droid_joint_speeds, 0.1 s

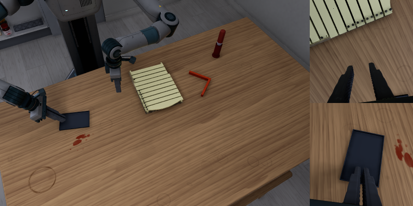R joints 72 64 -92 104 -82 50 138, 577 -291 34, 13 49 -86, 97 -26 0, 6. L joints 74 18 -76 99 -104 101 149, 576 19 116, 0 0 -100, 94 -34 0, 36. Torso joints 672. Base. Camera 1363 -198 1133, -50 27 -82, 46 89 2

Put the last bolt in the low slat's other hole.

[0.00, 0.00, 0.00, 0.00, 0.00, 0.00, 0.00, 0.94, 0.00, 0.00, 0.00, 0.00, 0.00, 0.00, 0.00, 0.72, 0.000, 0.000, 0.000, 0.00]
